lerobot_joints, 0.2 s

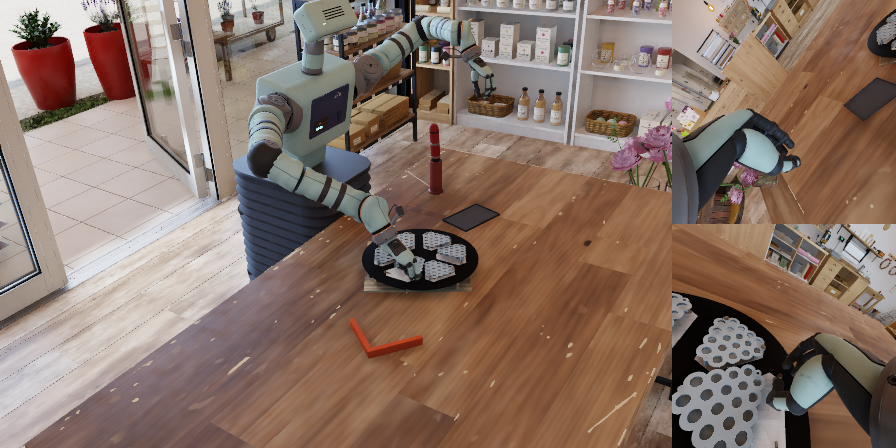R joints 81 73 -93 92 63 -44 104, 612 -329 39, 7 25 -97, 91 -41 -4, 9, tips 14 24 91, 15 55 92, 5 37 62. L joints 58 105 -28 121 114 -76 55, 469 332 295, 0 1 -100, -98 18 0, 10, tips 13 -27 105, 18 -51 105, 3 -50 105. Torso joints 189. Base. Camera 1396 -1573 1007, -55 68 -48, 80 60 -7
{"right_j1.pos": 81.0, "right_j2.pos": 73.1, "right_j3.pos": -93.0, "right_j4.pos": 92.1, "right_j5.pos": 63.1, "right_j6.pos": -43.5, "right_j7.pos": 104.3, "right_grip.pos": 11, "right_thumb_x.pos": 14.2, "right_thumb_y.pos": 23.9, "right_thumb_z.pos": 90.6, "right_index_x.pos": 14.7, "right_index_y.pos": 54.8, "right_index_z.pos": 91.6, "right_middle_x.pos": 5.1, "right_middle_y.pos": 36.6, "right_middle_z.pos": 62.0, "left_j1.pos": 57.6, "left_j2.pos": 105.2, "left_j3.pos": -28.1, "left_j4.pos": 121.4, "left_j5.pos": 114.0, "left_j6.pos": -75.7, "left_j7.pos": 54.6, "left_grip.pos": 13, "left_thumb_x.pos": 12.9, "left_thumb_y.pos": -27.5, "left_thumb_z.pos": 104.9, "left_index_x.pos": 17.9, "left_index_y.pos": -50.6, "left_index_z.pos": 105.3, "left_middle_x.pos": 3.4, "left_middle_y.pos": -50.3, "left_middle_z.pos": 105.1, "t1.pos": 189.0, "forward.pos": 0.0, "left.pos": 0.0, "turn_left.pos": 0.0}

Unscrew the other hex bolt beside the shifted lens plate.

{"right_j1.pos": 80.9, "right_j2.pos": 73.2, "right_j3.pos": -93.0, "right_j4.pos": 92.3, "right_j5.pos": 62.8, "right_j6.pos": -43.6, "right_j7.pos": 104.7, "right_grip.pos": 12, "right_thumb_x.pos": 15.0, "right_thumb_y.pos": 23.9, "right_thumb_z.pos": 90.7, "right_index_x.pos": 14.6, "right_index_y.pos": 54.9, "right_index_z.pos": 91.6, "right_middle_x.pos": 4.8, "right_middle_y.pos": 36.8, "right_middle_z.pos": 61.3, "left_j1.pos": 57.6, "left_j2.pos": 105.2, "left_j3.pos": -28.1, "left_j4.pos": 121.4, "left_j5.pos": 114.0, "left_j6.pos": -75.7, "left_j7.pos": 54.6, "left_grip.pos": 13, "left_thumb_x.pos": 12.8, "left_thumb_y.pos": -27.6, "left_thumb_z.pos": 104.9, "left_index_x.pos": 18.1, "left_index_y.pos": -51.0, "left_index_z.pos": 105.0, "left_middle_x.pos": 3.4, "left_middle_y.pos": -50.4, "left_middle_z.pos": 105.2, "t1.pos": 189.0, "forward.pos": 0.0, "left.pos": 0.1, "turn_left.pos": 0.0}
